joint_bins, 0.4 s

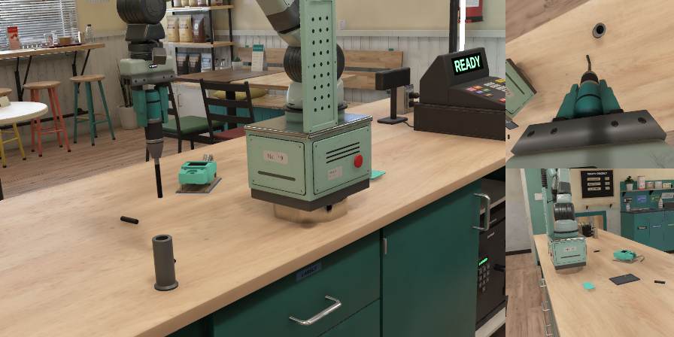R joints -71 28 21 98 -12 57 106, 31 452 317, 0 -1 -100, 18 98 -1, 36. Camera -1038 1251 552, 68 -69 -26, -72 -69 -5

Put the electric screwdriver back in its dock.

97 162 131 84 115 140 131 0
